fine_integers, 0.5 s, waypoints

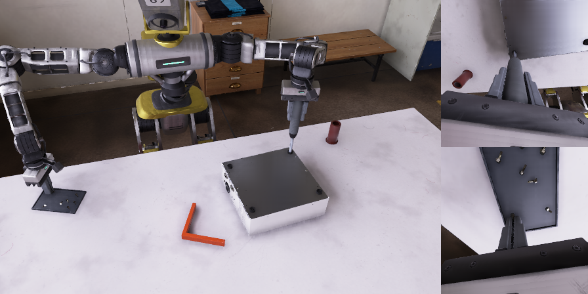R 285 -478 778, -1 1 -100, 93 -36 -1, 2. L 377 349 999, 0 0 -100, -30 -95 0, 30. Base. Camera 1271 -139 1710, -74 19 -65, 25 97 0
28482,-47824,77839,-25789,-17698,-1,157,37713,34867,99865,31054,-4720,48,3011,0,0,0

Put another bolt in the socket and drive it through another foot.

30166,-40269,79850,-22507,-17909,-1386,26,37439,33181,103074,31082,-4722,89,5,-43,4,6
